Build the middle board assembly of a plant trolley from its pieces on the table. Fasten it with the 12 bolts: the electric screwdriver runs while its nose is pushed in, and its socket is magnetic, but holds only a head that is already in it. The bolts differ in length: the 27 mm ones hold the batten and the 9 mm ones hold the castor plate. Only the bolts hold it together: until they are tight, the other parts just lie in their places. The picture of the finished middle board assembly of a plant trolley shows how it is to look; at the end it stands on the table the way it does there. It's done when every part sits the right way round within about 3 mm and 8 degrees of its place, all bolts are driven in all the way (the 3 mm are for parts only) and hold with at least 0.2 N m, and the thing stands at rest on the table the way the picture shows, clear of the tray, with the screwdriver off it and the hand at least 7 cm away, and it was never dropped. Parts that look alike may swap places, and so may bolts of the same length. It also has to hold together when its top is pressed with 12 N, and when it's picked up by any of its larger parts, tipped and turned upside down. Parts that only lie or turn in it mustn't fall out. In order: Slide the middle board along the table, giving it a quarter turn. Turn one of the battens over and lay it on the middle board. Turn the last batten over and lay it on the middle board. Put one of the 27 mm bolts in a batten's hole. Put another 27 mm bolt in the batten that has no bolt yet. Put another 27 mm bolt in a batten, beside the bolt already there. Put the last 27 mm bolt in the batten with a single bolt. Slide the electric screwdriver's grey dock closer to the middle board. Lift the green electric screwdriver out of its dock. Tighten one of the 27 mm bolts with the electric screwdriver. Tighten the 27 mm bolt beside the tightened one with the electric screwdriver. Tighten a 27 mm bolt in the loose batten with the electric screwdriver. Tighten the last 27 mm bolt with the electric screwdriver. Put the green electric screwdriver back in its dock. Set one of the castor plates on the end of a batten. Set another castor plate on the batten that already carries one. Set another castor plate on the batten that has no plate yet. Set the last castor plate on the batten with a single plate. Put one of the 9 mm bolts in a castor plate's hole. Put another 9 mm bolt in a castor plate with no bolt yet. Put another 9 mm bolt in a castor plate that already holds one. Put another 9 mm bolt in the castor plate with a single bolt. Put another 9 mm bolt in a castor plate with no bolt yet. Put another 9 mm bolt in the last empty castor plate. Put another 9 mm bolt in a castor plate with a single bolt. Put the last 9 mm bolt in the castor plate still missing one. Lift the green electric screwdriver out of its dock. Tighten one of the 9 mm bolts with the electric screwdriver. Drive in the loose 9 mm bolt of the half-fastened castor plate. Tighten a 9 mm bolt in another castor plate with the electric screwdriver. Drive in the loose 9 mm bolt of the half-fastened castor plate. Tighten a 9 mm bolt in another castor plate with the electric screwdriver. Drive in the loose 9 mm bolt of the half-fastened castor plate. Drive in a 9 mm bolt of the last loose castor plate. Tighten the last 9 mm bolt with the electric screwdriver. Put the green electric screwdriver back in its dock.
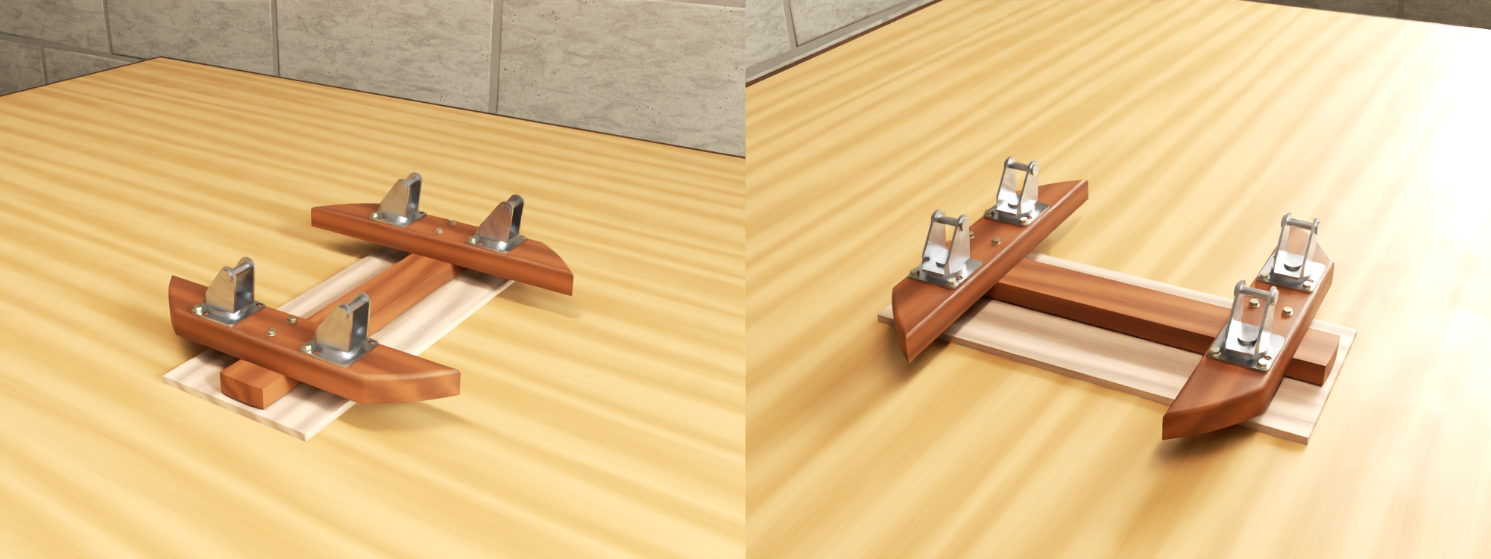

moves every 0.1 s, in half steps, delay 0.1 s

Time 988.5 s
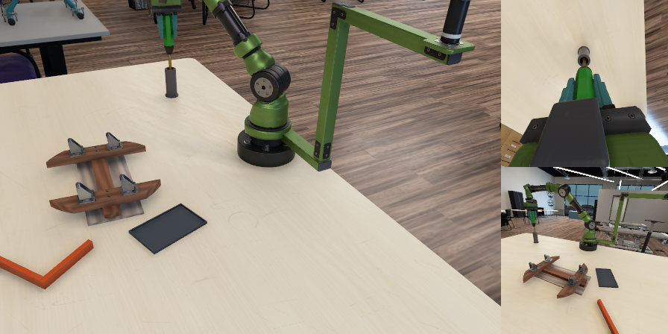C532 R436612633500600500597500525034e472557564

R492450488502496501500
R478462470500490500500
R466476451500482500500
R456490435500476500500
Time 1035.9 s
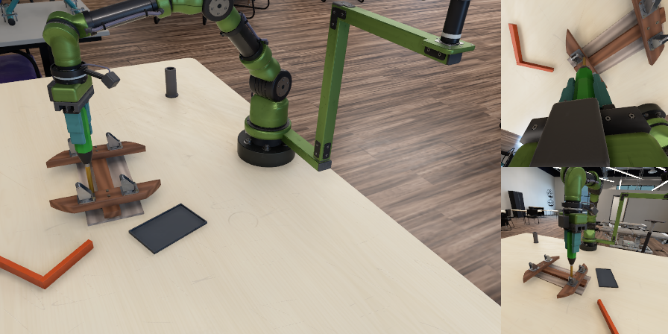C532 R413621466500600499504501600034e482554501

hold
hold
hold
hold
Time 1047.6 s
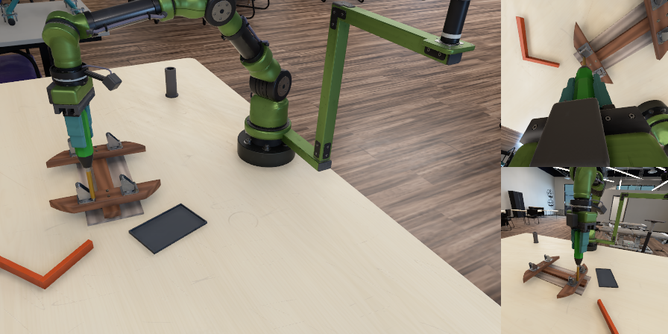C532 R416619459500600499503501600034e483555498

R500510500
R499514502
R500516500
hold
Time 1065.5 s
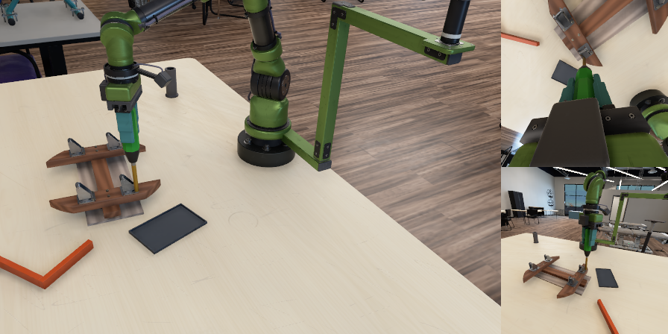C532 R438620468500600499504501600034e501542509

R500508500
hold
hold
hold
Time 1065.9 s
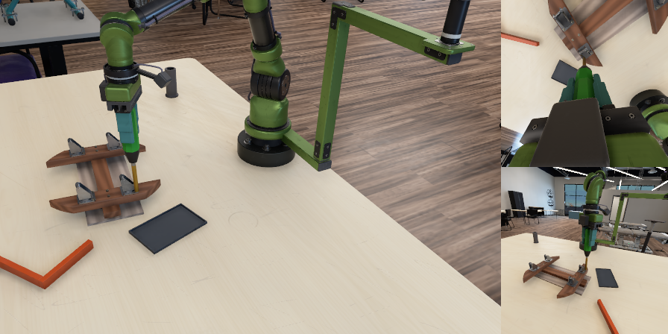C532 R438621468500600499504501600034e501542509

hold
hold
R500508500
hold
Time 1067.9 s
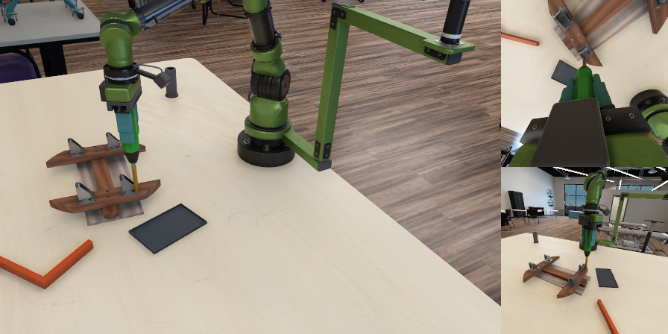C532 R438621468500600500504500600034e501543509

hold
hold
hold
hold
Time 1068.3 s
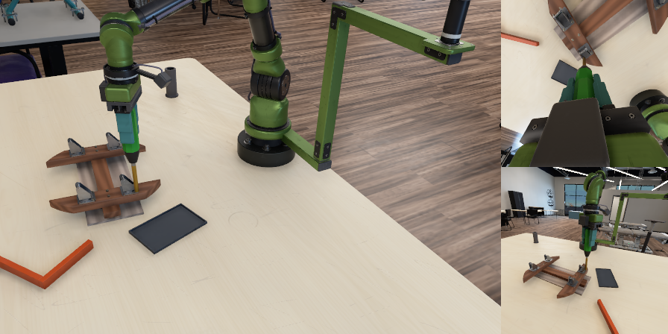C532 R438621468500600500504500600034e501543509

hold
hold
hold
hold
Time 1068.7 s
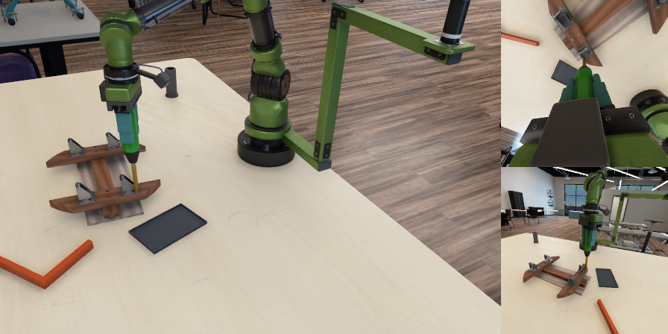C532 R438621468500600500504500600034e501543509

hold
hold
hold
hold
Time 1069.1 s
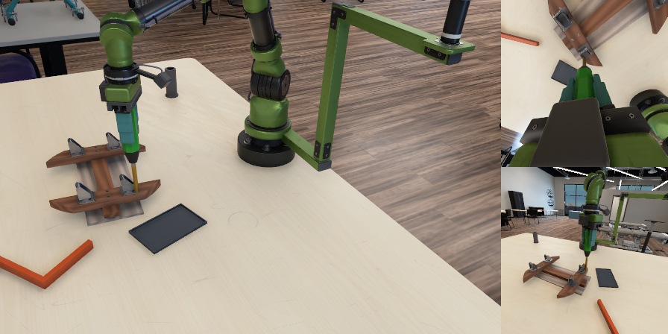C532 R438621468500600500504500600034e501543509

hold
hold
hold
hold
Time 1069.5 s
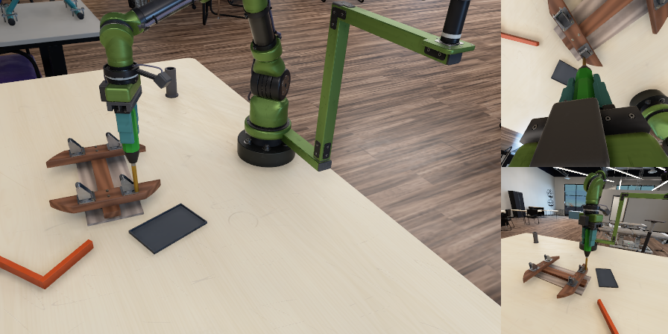C532 R438621468500600500504500600034e501543509

hold
hold
hold
hold
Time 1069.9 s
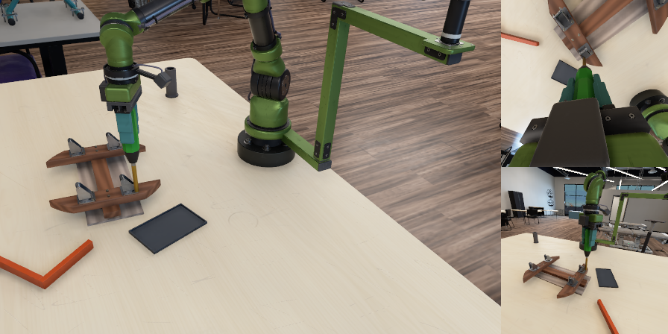C532 R438621468500600500504500600034e501543509

hold
hold
hold
hold
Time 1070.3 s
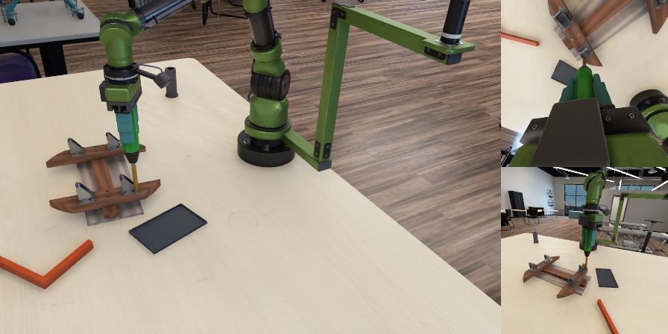C532 R438621468500600500504500600034e501543509

hold
hold
hold
hold
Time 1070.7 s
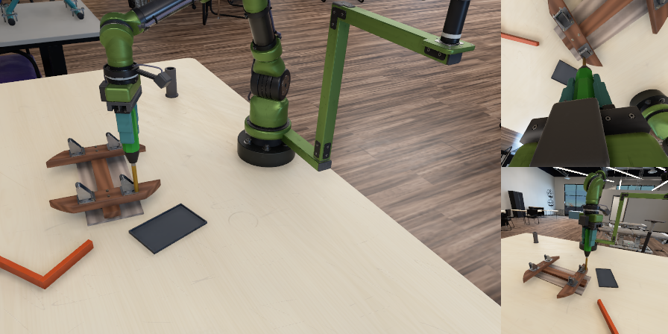C532 R438621468500600500504500600034e501543509

hold
hold
hold
hold
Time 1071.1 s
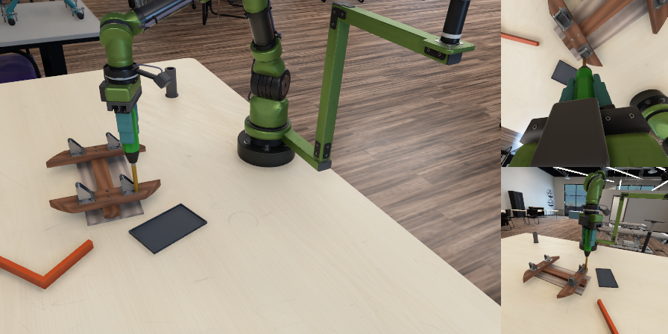C532 R438621468500600500504500600034e501543509

hold
hold
hold
hold
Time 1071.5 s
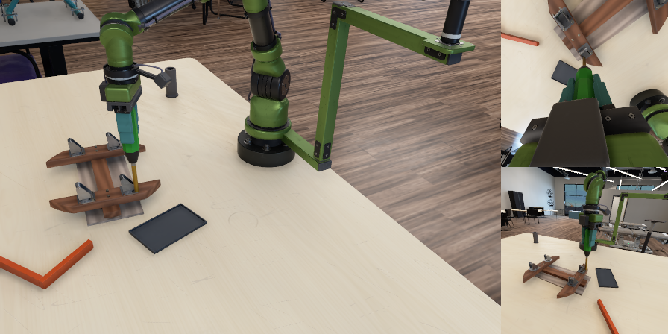C532 R438621468500600500504500600034e501543509

hold
hold
hold
hold
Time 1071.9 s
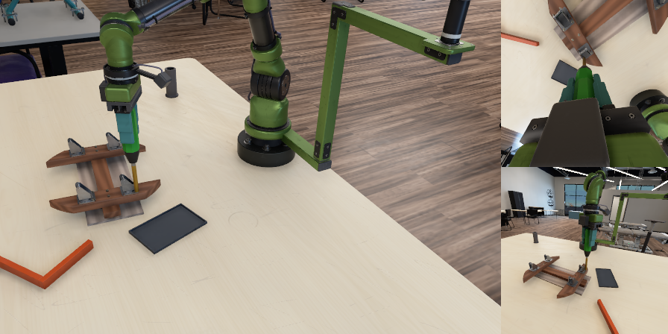C532 R438621468500600500504500600034e501543509

hold
R500506500
R501500498502500501500
R507496492506500505500
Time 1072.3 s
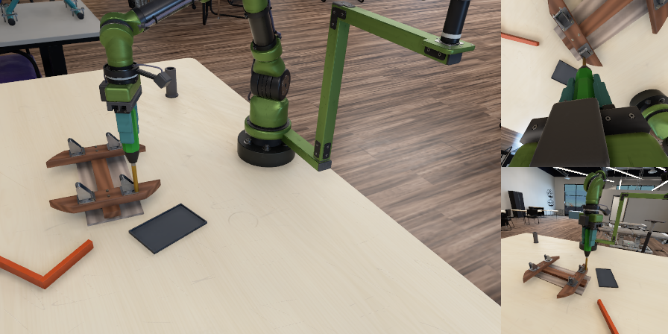C532 R438620468500600500504500600034e501543509

R515500483514500512500
R521502473521500516500
R522506469524500518500
R523508467525500520500
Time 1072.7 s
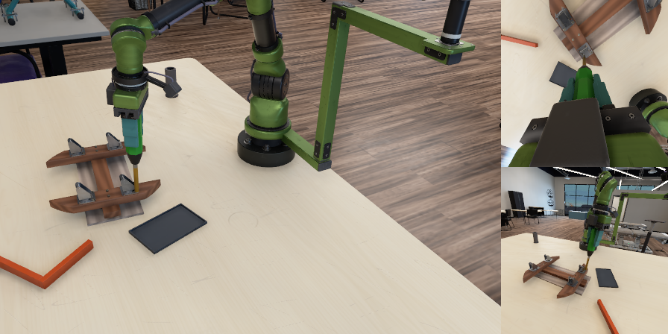C532 R442620463490599512504488599034e503543506

R523510467525500520500
R522510469524500518500
R521506473521500516500
R518496476515500510500e504514477
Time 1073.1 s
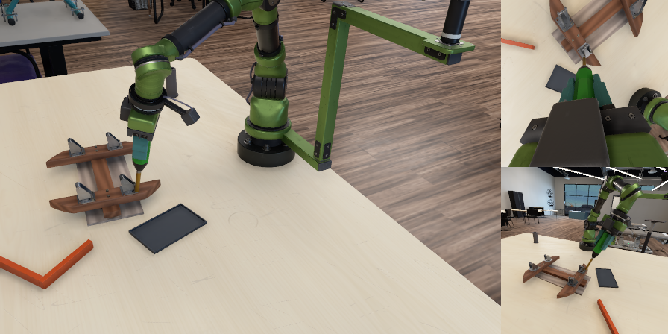C532 R447622456477592531507470595034e507547497

R517474480508500507500e494502498
R509458489502500501500
R499456502495500493500
R484464518488502487500
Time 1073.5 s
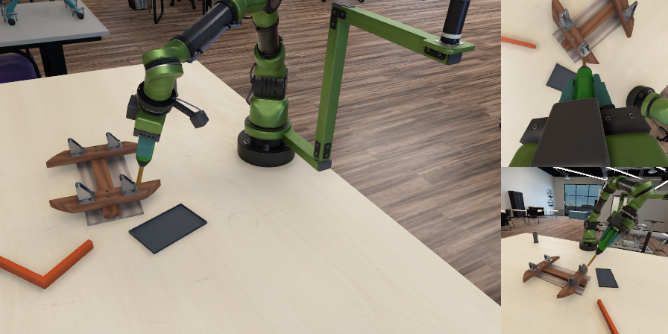C532 R450617453474590535508466594034e508548495

R467476540480502480500
R454486558473500476500
R452492570467500474500
R456496571466500478500
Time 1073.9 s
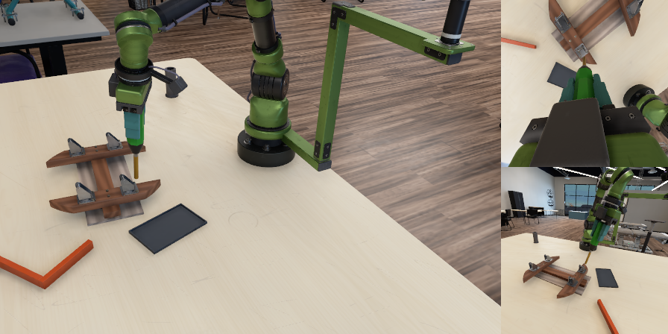C532 R442612463489598519505482598033e503544504

R467504559472500486500
R479512542481500491500
R490518523491500495500
R498516509497500497500
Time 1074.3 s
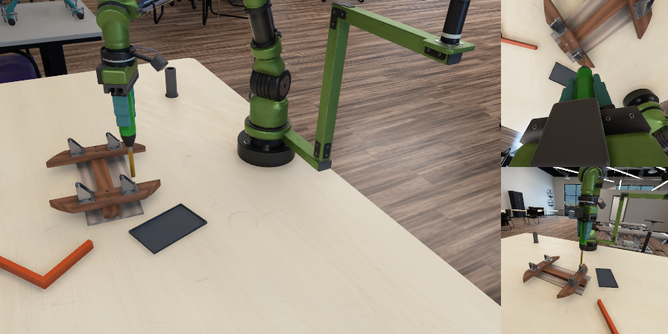C532 R435614475500600500504500600034e500541514

hold
hold
hold
hold
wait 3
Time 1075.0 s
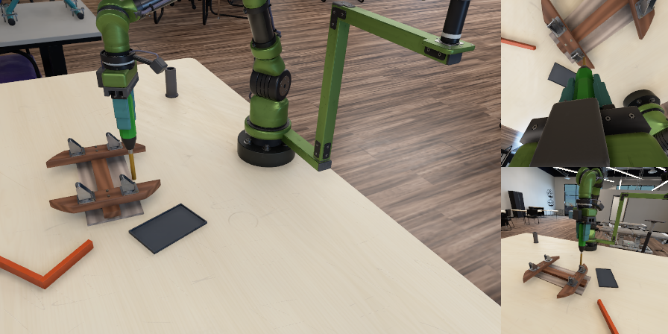C532 R435616475500600499504501600034e500541514

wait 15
R498500499
R497504500
R497506500
R498506499
R500504497
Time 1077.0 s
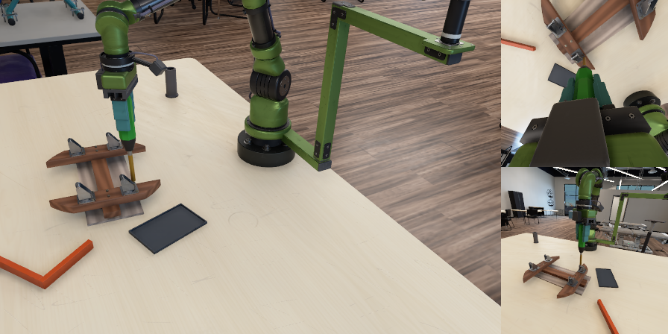C532 R435617475500600499504501600034e500541514

R500504497
R500502497
hold
R503500500
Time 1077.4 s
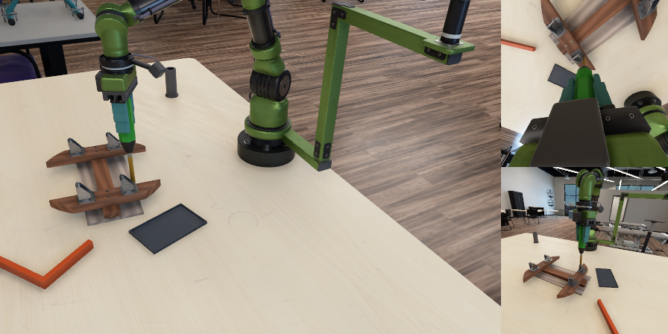C532 R435618474501600500504500600034e499541513

hold
R503500503
R500500503
R499502502
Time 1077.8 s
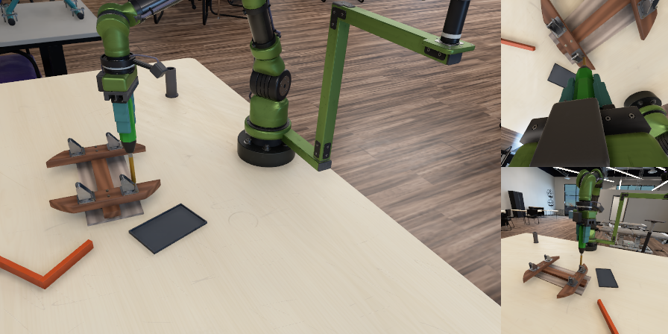C532 R435618475500600499504501600034e500541514

R497502500
R497504500
R500506500
R500506500
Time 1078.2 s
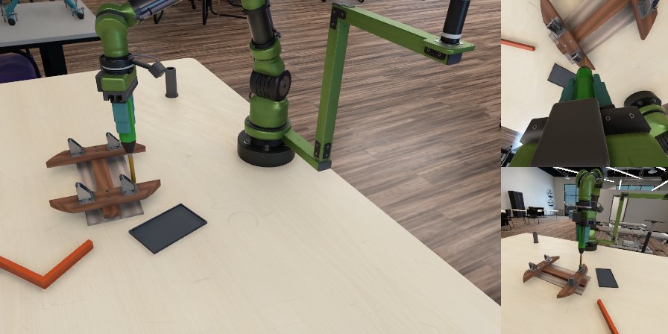C532 R435618475501600499504501600034e499541513

R500506500
R500506500
hold
R500510500
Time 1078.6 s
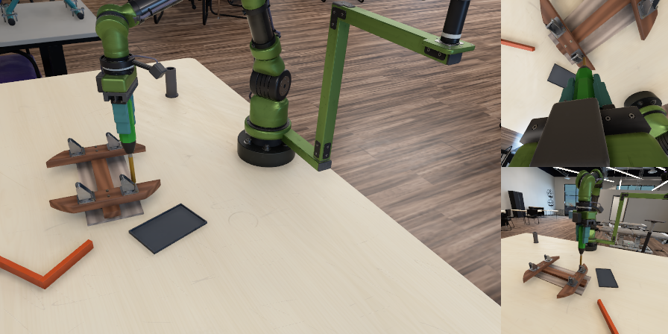C532 R435619475501600499504501600034e499541513

R500514500
R500512500
hold
hold
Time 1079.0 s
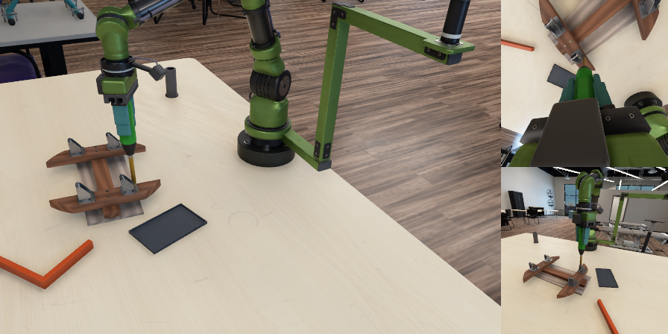C532 R435620475501600499504501600034e499542513

R498510499
hold
hold
R500510500
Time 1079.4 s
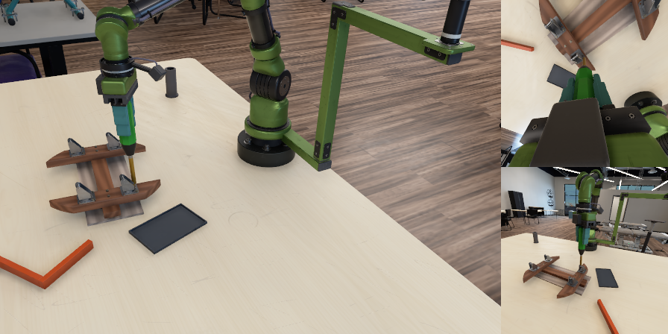C532 R435620475501600500504500600034e499542513

hold
hold
hold
hold
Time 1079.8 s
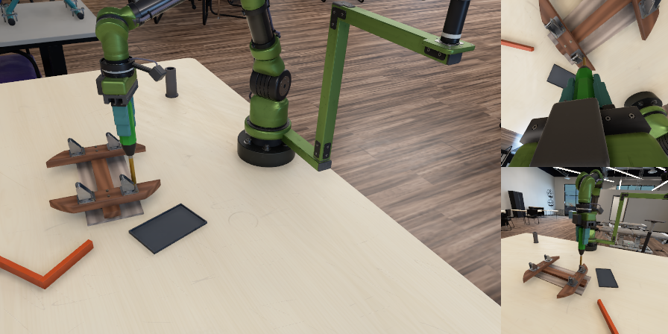C532 R435620475501600500504500600034e499542513

hold
hold
hold
hold
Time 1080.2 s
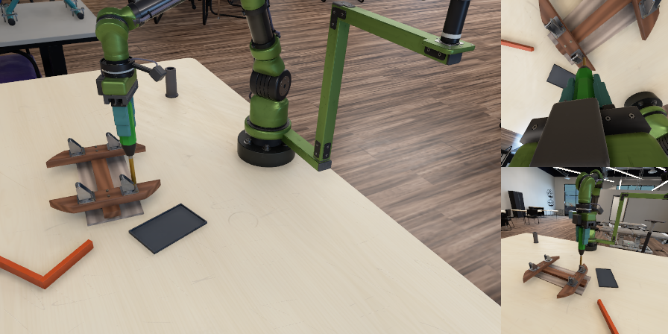C532 R435620475501600500504500600034e499542513

hold
R500508500
hold
R500508500
